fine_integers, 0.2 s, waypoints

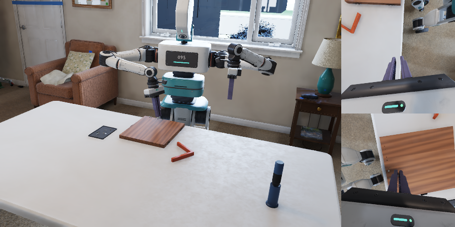R 359 -91 67, 12 22 -97, 88 -47 1, 6. L 390 321 235, 0 0 -100, -100 0 0, 16. Base. Camera 2025 326 767, -91 -19 -37, -21 98 3
35907,-9073,6727,-25728,-15461,-3305,604,38972,32054,23463,-22218,22207,-49,1597,0,0,0

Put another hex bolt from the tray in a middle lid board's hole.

33449,-6594,6517,-26110,-15671,-2259,4,38970,32052,23467,-22225,22212,-67,1597,-5,-13,-3
